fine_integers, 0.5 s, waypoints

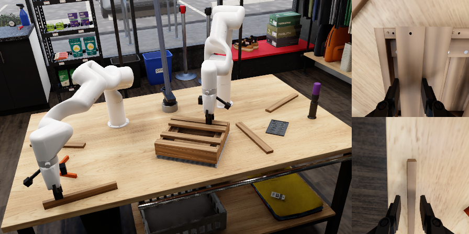R 654 -631 72, 0 0 -100, -100 -10 -1, 33. L 388 123 118, 0 1 -100, 82 -57 -1, 37. Camera 1753 -376 946, -85 20 -49, 26 96 -6
65362,-63128,7209,-23231,21081,-38,3323,38792,12266,11778,-27736,-14612,-24,3705

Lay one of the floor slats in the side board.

65294,-63074,7244,-23229,21082,-38,3324,38791,12265,11578,-27771,-14598,-5,2759
